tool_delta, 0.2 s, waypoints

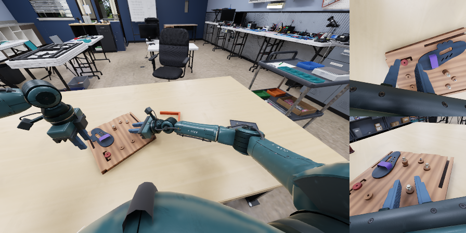R -213 443 407, -92 33 22, 22 -4 97, 29. L -341 365 265, 0 100 0, -20 0 98, 32. Base. Head -12 42. Camera 498, 0 67 75, 100 0 0

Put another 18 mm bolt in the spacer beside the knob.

R511510466501500501501 L500500500500500501500 B500500500
